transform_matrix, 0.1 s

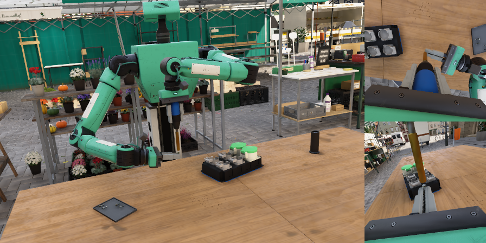R 536 -121 129, 8 99 -15, 100 -9 0, 3. L 538 -111 287, 1 0 -100, 0 -100 0, 36. Base. Camera 1671 -445 600, -92 29 -27, 32 94 -7
right matrix: 0.014 0.996 0.085 0.536 0.148 -0.086 0.985 -0.121 0.989 -0.001 -0.148 0.129; gripper: 0.003
left matrix: 1.000 0.002 0.013 0.538 0.002 -1.000 0.003 -0.111 0.013 -0.003 -1.000 0.287; gripper: 0.036
base: 0.000 0.000 0.000

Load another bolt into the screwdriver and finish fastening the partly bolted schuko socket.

right matrix: 0.014 0.996 0.085 0.536 0.148 -0.086 0.985 -0.120 0.989 -0.001 -0.148 0.129; gripper: 0.000
left matrix: 1.000 0.002 0.013 0.537 0.002 -1.000 0.003 -0.111 0.013 -0.003 -1.000 0.283; gripper: 0.000
